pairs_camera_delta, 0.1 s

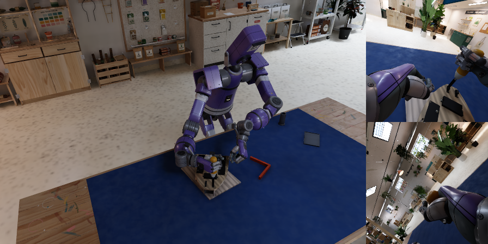R 206 186 1301, 96 -22 18, 26 48 -84, 0, tips 36 63 103, 20 36 70, 5 34 69, -9 32 64. L 255 221 1416, -66 73 19, -45 -58 68, 0, tips 35 -65 102, 21 -42 64, 5 -40 64, -10 -38 58. Base. Camera 1104, -5 -84 -54

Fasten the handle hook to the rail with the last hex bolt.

R: position x=-1 y=+2 z=+1 rotation rx=+0.4 ry=+0.2 rz=+0.0 thumb thumb_x=-2 thumb_y=+2 thumb_z=-1 index index_x=+1 index_y=+9 index_z=-12 middle middle_x=+0 middle_y=+10 middle_z=-8 ring ring_x=-1 ring_y=+9 ring_z=-11 | L: position x=+0 y=+0 z=+0 thumb thumb_x=+0 thumb_y=-1 thumb_z=+0 index index_x=+0 index_y=+0 index_z=+1 middle middle_x=+0 middle_y=+0 middle_z=+0 ring ring_x=+0 ring_y=+0 ring_z=+1 | base forward=+0 left=+0 turn_left=+0.0
